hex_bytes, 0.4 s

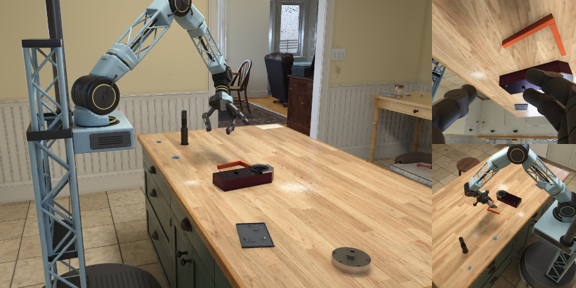R 19 418 1812, -4 80 -60, 100 -1 -8, 66, tips 0 -51 176, 30 38 178, 0 38 178, -30 125 157. Camera 1362, 0 26 96, 100 0 0

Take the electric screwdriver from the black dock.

A955CD5726329D2539AD580086B7F48007A37F480079D7F48007CC820
